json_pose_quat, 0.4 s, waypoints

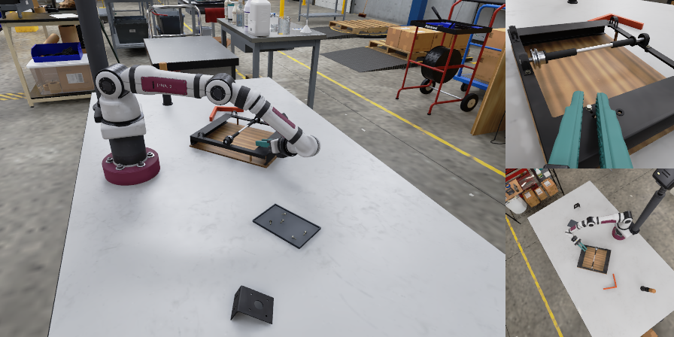R 423 -43 58, -21 91 -36, 97 23 -1, 13. Camera 53 -998 575, 29 81 -52, 94 -33 1
{"arm": {"position": [0.423, -0.043, 0.058], "rotation": [0.444, -0.514, -0.645, -0.350], "gripper": 0.013}}

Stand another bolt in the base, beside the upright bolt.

{"arm": {"position": [0.423, -0.044, 0.071]}}
